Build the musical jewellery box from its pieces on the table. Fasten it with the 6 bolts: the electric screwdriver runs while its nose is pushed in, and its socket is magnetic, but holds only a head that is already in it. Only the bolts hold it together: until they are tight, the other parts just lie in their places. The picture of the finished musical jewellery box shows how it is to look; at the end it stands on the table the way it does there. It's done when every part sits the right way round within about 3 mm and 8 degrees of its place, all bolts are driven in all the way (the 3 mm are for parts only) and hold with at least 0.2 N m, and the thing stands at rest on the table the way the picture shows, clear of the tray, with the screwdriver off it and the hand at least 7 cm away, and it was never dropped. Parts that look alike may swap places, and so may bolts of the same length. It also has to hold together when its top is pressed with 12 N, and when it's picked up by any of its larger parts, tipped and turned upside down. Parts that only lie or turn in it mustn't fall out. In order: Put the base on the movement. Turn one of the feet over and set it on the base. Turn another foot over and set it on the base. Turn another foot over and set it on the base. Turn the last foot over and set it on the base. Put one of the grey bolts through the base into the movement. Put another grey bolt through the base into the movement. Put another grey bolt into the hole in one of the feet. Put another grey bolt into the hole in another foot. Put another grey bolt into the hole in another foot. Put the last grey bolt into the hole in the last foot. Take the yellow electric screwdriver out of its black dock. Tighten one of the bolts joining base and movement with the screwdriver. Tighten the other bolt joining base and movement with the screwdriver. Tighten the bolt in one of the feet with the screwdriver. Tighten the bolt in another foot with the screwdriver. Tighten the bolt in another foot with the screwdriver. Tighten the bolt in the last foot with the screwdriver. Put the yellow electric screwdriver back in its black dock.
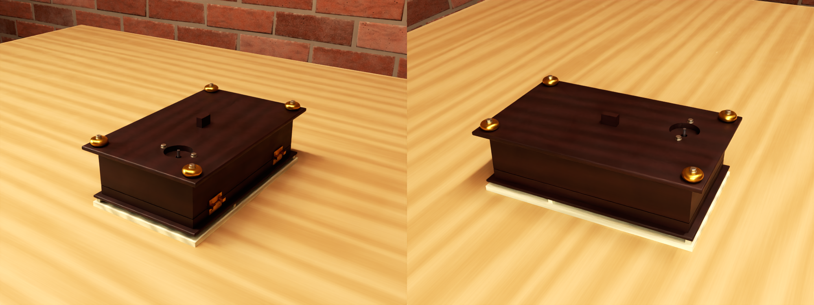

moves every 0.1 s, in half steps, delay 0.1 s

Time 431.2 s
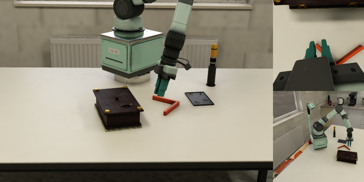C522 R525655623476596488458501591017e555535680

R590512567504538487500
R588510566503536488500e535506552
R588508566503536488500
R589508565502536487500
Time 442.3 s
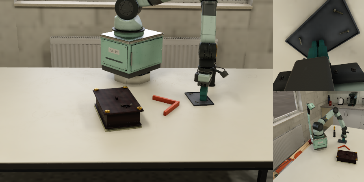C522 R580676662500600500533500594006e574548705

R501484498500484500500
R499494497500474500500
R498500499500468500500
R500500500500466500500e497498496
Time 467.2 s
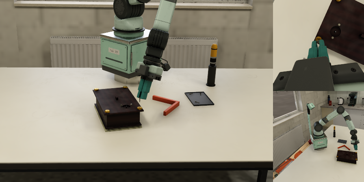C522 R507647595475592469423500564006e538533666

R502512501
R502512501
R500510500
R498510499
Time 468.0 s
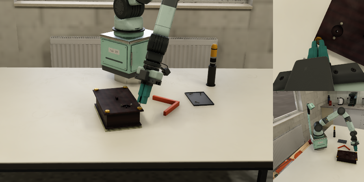C522 R507652595475592469423500564006e538536664

R500502500
R499502502
R499504502
R500504500
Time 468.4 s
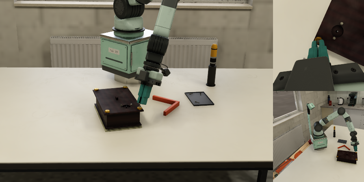C522 R507653595475592469423500564006e538537663

R500504500
R500504500
R500504500
R500506500
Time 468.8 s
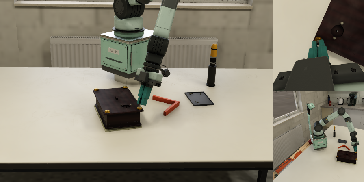C522 R507654595475592469423500564006e538537663

R499506502
R499506502
R500506500
hold
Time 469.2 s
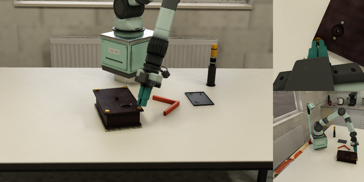C522 R507655596475592470423500564006e538538663

R499504497
hold
hold
R500500500
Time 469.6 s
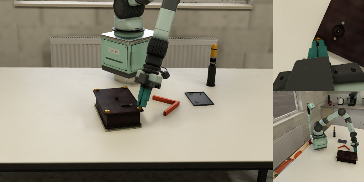C522 R507656595475592469423500564006e538538662

hold
hold
hold
hold
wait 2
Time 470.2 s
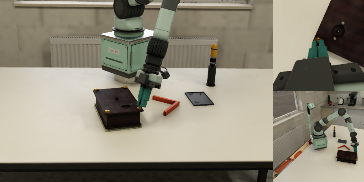C522 R507656595475592469423500564006e538538662

hold
hold
hold
hold
hold
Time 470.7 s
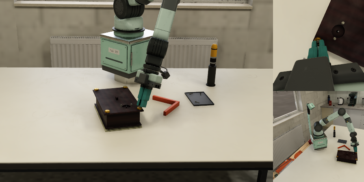C522 R507656595475592469423500564006e538538662

hold
hold
hold
R500500500500500500520
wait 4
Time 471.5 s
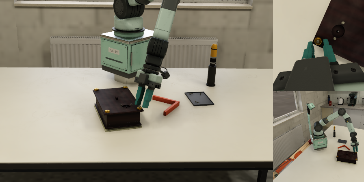C522 R507656595475592469423500564026e538538662

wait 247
R502498501
R505484507501500498500
R510472516504500495485
R524482534512502488500
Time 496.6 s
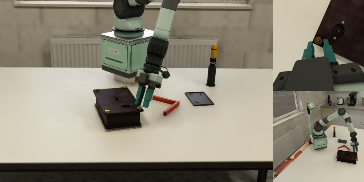C522 R507655595475592470423500564026e538537663

R538502551522504482500
R545514564526504479500
R545514568529504476500
R550514572530506474500
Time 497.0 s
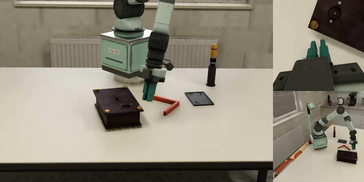C522 R514653605485597482424501565011e534531664

R550510572528506474500
R550508572527504475500
R551508571528504474500
R551510569528504474500
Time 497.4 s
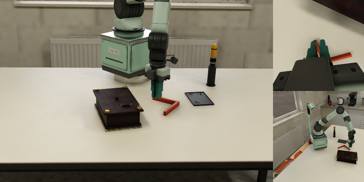C522 R525656621503600503427501568011e526528663

R549512570528506474500
R547512569528506474500
R547512569526506473500
R549510570526504473500
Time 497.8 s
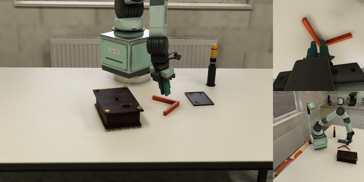C522 R535658635522595522429500571011e519529659

R548510572526504473500
R548508572526504473500
R547508569526506473500
R547508569526506473500
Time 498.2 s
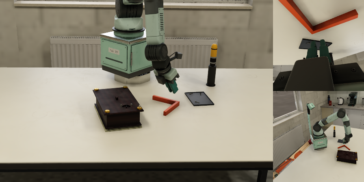C522 R544660648538585536431500573011e512534653

R545508568525506472500
R548508567525504472500
R547510564525504472500
R541518557521504475500
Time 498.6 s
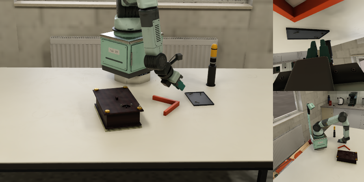C522 R556662665557565550435500576011e506544646

R531526546516504481500
R520532527
R510532511
R502522501
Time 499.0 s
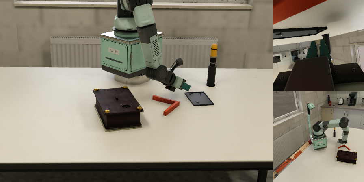C522 R563667675567550555436500577011e502558640

R500510500500500500500
hold
hold
hold
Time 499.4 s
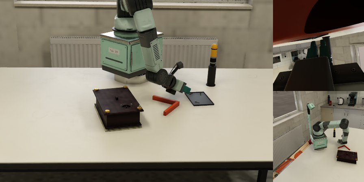C522 R563670675567550555436500577011e503561640

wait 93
R502500501
R511504510
R522510519500498500500
R525512523500496500500
R523512517
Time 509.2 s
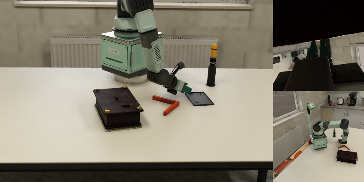C522 R565671677566550555436500577011e504563639

R515514511
R508512506
R504506502
hold
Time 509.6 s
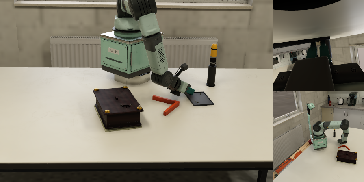C522 R569674680566550556435500576011e507566639

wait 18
R500500500
R498500499
hold
R498500499
R498500499500500500489
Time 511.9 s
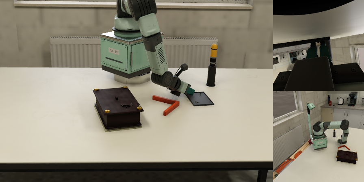C522 R569674679566550556435500576011e506566639

hold
R500500500
hold
hold
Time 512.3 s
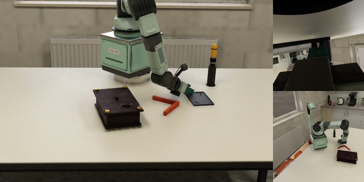C522 R568674679566550556435500576006e506566639

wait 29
R498486499
R497464496
R480456477494500508500
R455464454486500515500
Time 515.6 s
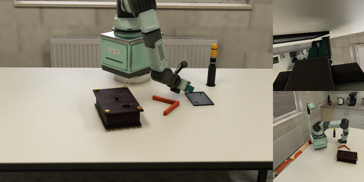C522 R568669679565551556435500576006e506563640

R435474436481500522500
R428480428479500525500
R425482424478500527500
R424482426478500527500
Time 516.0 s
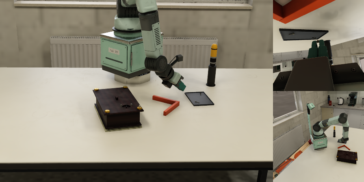C522 R556664667557566548435500576006e505546645

R427482425479502525500
R430482424479502525500
R428482424478500527500
R430480424478500527500
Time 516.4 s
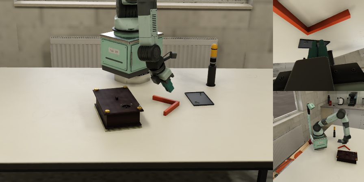C522 R538659649542584534436500577006e507533652

R429480426478500527500
R427478425478502527500
R426478427479502525500
R427478425479500525500
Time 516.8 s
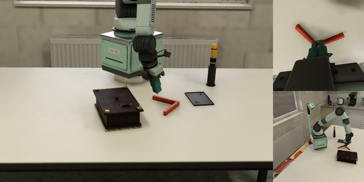C522 R523655633525595520437500578006e511527658

R425480424478500527500
R428484428478502527500
R426486427478502527500
R429486426478500527500
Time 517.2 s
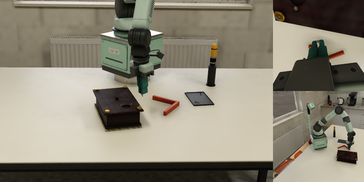C522 R509651619509599507437500578006e514525660

R427482425478500527500
R428476428478502527500
R426474427479502525500
R427476425479500525500
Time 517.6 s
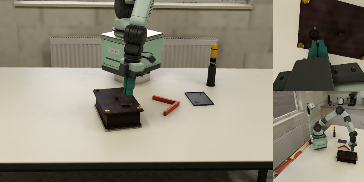C522 R492646602487599489438500579006e518527660

R427482430479500525500
R430490433482500524500
R452506453487500518500
R480524482
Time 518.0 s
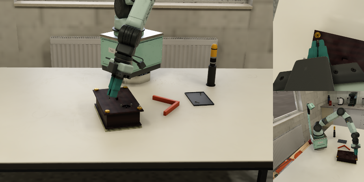C522 R479643589472593478438500579006e521533657

R496524498
R501512503
R502504501
hold
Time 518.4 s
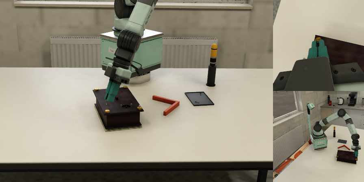C522 R476647587469592475438500579006e522537654

hold
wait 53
R500502500
R502506501
R502510501
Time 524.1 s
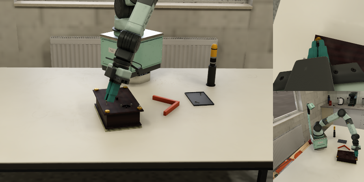C522 R476647587469592475438500579006e522537654

R502512501
R501512498
R501512498
R501512498
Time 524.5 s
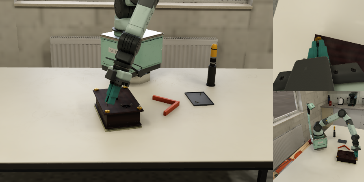C522 R477649587469592475438500579006e522539653

R500510500
R500510500
R500508500
R501506498
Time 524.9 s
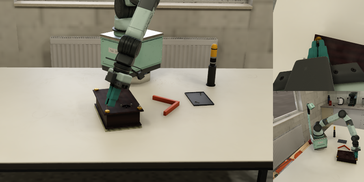C522 R477652586469592475438500579006e522540652

hold
R500502500
R500502500
R500504500
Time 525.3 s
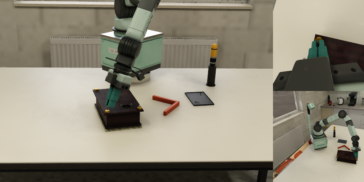C522 R477652586469592475438500579006e522541652

hold
R500502500
R500502500
R500504500
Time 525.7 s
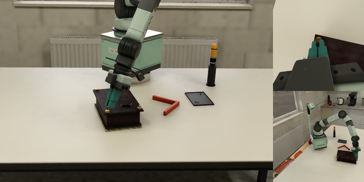C522 R477653586469592475438500579006e522541652

R500504500
R500504500
R498506499
R498508499
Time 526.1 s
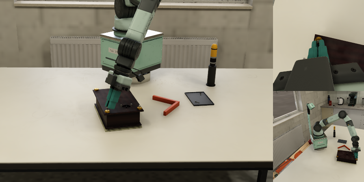C522 R477654586469592475438500579006e522542652

R498506499
R500504500
hold
R500502500
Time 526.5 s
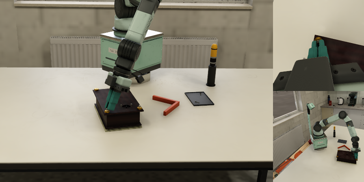C522 R477655586469592475438500579006e521542651

R500502500
R500504500
hold
hold
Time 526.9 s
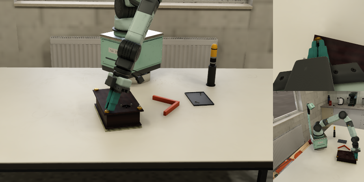C522 R477656586469592475438500579006e521543651

R500500500
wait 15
R500500500500500500520
hold
hold
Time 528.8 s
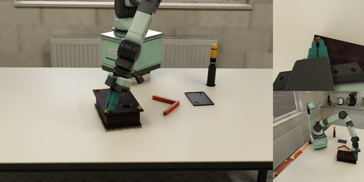C522 R477656586469592475438500579007e521543651

hold
hold
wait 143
R502496501500502500500
R507482503501504498500
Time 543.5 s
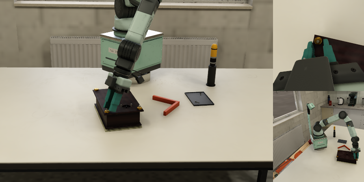C522 R477656586469592476438500579026e521543651

R517472510503506495491
R536480526508512488500
R560498542512520484500
R576506554512526479500
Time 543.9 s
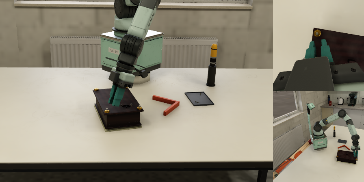C522 R482652590473594481444501583017e523539653

R581506558512528479500
R584502560509530482500
R588500562508530484500
R584500560507530486500
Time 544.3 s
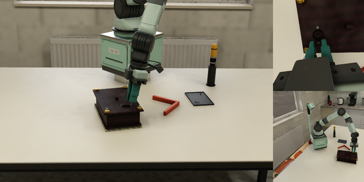C522 R500652602484598492462501593017e529536658

R583502559505530489500
R585502563502532490500
R586500565502532490500
R585500563502532492500
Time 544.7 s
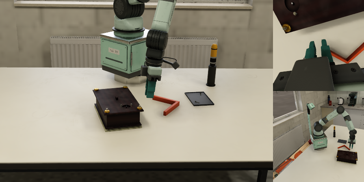C522 R517653615491600498484501599017e537532666

R587502564501532494500
R590502563501532494500
R588500562501530494500
R587502564499530493500
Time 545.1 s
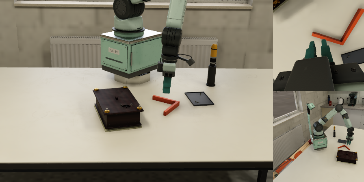C522 R536653629496600500508500600017e546529676

R587506564499532493500
R590508563500532496500
R590510563499532497500
R587518559499530497500
